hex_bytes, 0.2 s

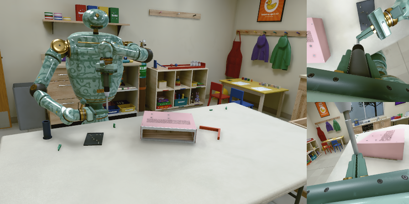R -259 461 1263, 87 0 50, 50 0 -87, 1. L -252 303 1269, 0 100 0, -96 0 29, 33. Base. Camera 600, 1 30 95, 100 -4 0

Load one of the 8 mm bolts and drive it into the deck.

7F97FF7F67FD7F3804DC1800800800800800800FFC800800800
